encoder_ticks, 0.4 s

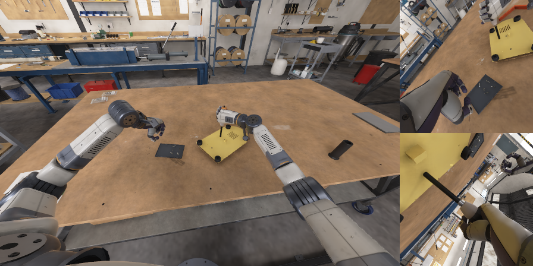R joints 55 7 -40 54 102 -34 -158, 793 36 168, 94 34 -7, -34 93 -12, 0, tips 35 64 103, 20 38 67, 5 37 68, -9 33 63, -22 31 61. L joints 34 55 -23 115 53 -82 25, 538 300 143, -1 -1 -100, -98 18 0, 3, tips 17 -34 107, 18 -60 108, 6 -44 74, -10 -40 66, -21 -39 59. Torso joints 624. Base. Head 12 42. Camera 130 17 583, 73 15 -67, 20 -98 0
2674,2131,1595,2658,3204,1660,248,0,35,64,103,20,38,67,5,37,68,-9,33,63,-22,31,61,2432,2672,1788,3362,2648,1116,2335,3,17,-34,107,18,-60,108,6,-44,74,-10,-40,66,-21,-39,59,624,0,0,2048,2182,2525

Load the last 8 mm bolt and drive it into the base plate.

2670,2131,1600,2664,3204,1662,239,0,35,66,102,21,47,58,5,46,58,-11,44,52,-21,40,47,2433,2671,1784,3319,2716,1160,2209,3,18,-33,107,18,-60,108,6,-44,74,-10,-40,66,-21,-39,60,623,0,0,2048,2182,2525
